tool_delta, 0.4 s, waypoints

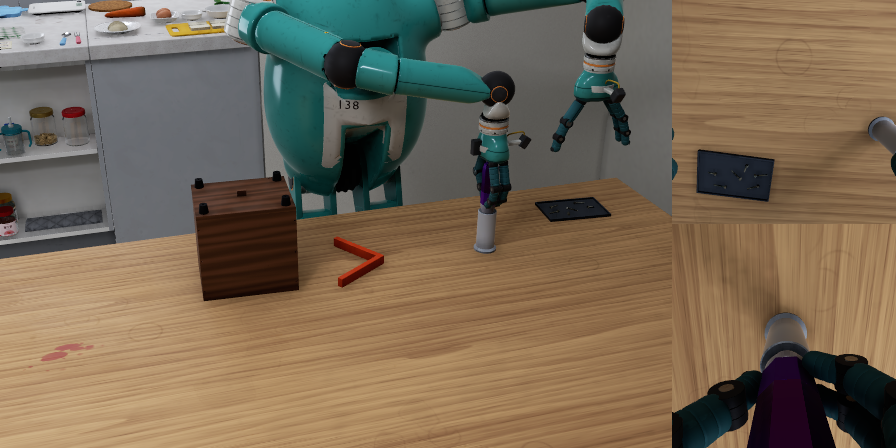R 311 769 1654, 0 100 0, 32 0 -95, 21, tips 0 -19 145, 12 19 146, -12 21 146. L 504 638 1637, 1 100 0, -96 1 -26, 126, tips 0 75 145, 12 -74 147, -12 -74 147. Base. Camera 1650, -1 45 89, 100 1 0

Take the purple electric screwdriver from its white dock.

R500500493500500500485t500527487i500479491m500477491 L491494508500500500500
